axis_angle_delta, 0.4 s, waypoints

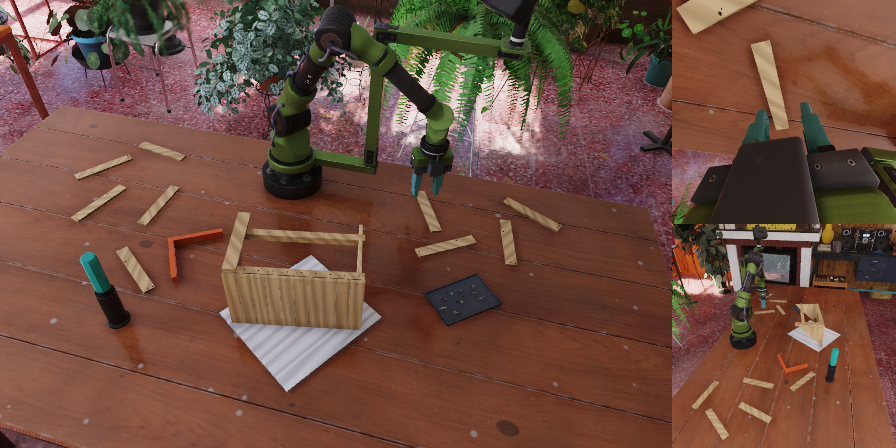R 23 375 76, 0 -1 -100, 39 -92 1, 44. Camera 1028 377 887, -70 -17 -70, -25 97 2

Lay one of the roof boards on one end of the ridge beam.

position: -0.5 0.3 -1.9; rotation: 0.87 0.30 0.39 0.4
